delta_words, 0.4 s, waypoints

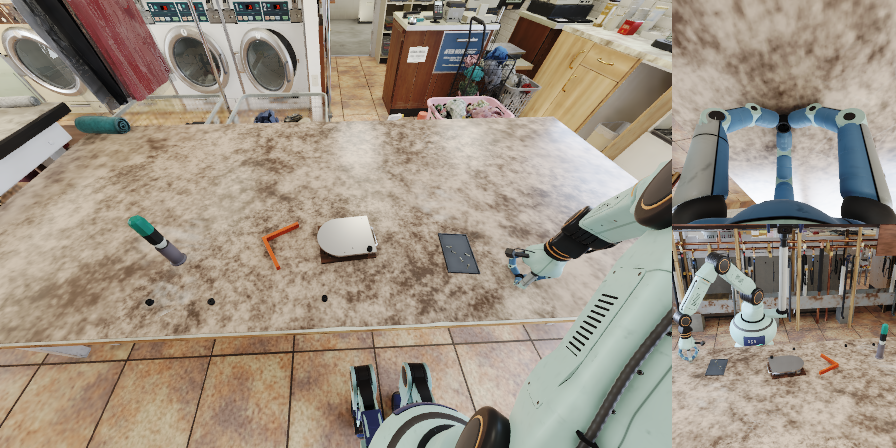R 558 639 296, 0 100 0, 66 0 75, 13, tips 0 -15 132, 12 7 132, -12 7 132. Base. Camera 639, 0 78 62, 100 0 0

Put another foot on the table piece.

R left 34 up 61 away 13 ccw 2 close 13t500502499i497498498m503498498
